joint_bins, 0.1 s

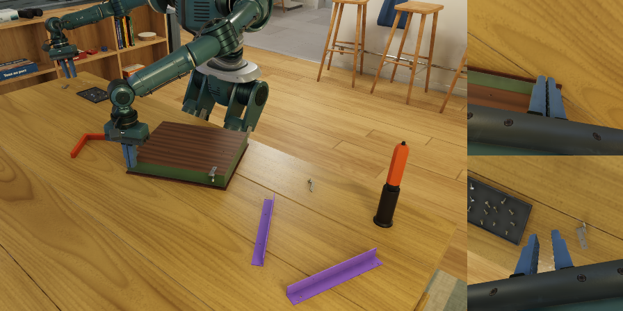R joints -5 72 0 84 -94 86 -43, 354 -528 69, -1 23 -97, 57 -80 -19, 20. L joints 85 25 -111 52 -80 68 -128, 600 237 63, 1 0 -100, 43 -90 0, 2. Torso joints 394. Base. Camera 1113 1070 661, -64 -56 -52, -66 75 0

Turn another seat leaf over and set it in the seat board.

127 131 125 124 120 121 118 47 128 128 128 128 128 128 128 0 128 128 128 128
